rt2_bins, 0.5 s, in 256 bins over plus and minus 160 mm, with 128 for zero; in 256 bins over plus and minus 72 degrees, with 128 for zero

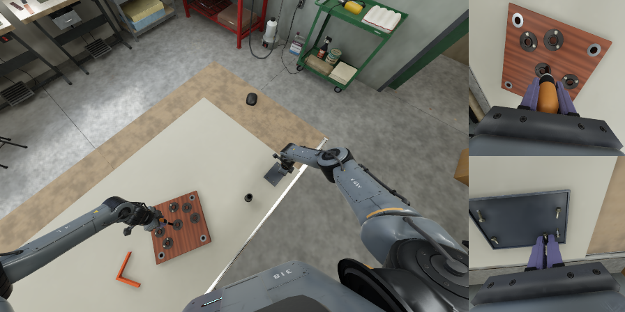R 371 -413 18, -16 -12 -98, 58 -81 0, 9. L 304 341 166, -18 -6 -98, 96 20 -18, 31. Base. Camera 213 -17 1022, 35 -11 -93, -30 -95 0

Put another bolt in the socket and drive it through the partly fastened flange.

0 128 128 127 128 128 128 229 108 121 129 134 111 127 254 128 128 128
